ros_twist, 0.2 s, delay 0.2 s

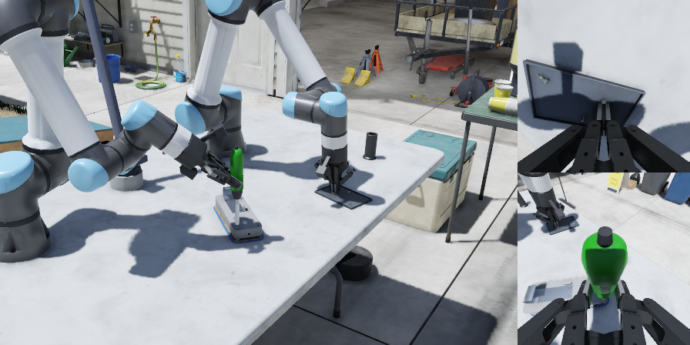R 462 -80 173, 57 55 -61, 70 -71 2, 31. L 548 327 30, -1 21 -98, -100 -3 0, 2. Camera 1243 -1134 758, -51 76 -40, 83 56 2

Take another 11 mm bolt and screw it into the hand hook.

right_twist: {linear: {x: 0.000, y: 0.000, z: 0.000}, angular: {x: 0.00, y: 0.00, z: 0.00}}
right_gripper: {position: 0.022}
left_twist: {linear: {x: 0.000, y: 0.000, z: 0.015}, angular: {x: 0.00, y: 0.00, z: 0.00}}
left_gripper: {position: 0.000}
